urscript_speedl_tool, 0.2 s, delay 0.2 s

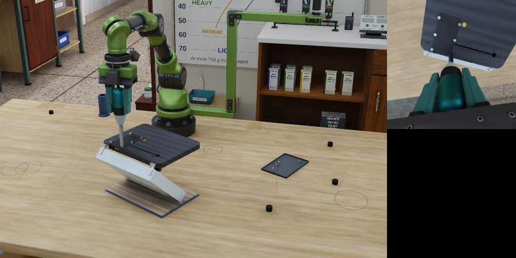R -211 548 1402, -2 100 -7, 97 0 -24, 36. Camera 840, 0 40 92, 100 1 0

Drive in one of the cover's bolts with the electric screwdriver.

speedl(in_tool([0.000, -0.001, 0.002, 0.00, 0.00, 0.00]), a=5)
rq_move(184)
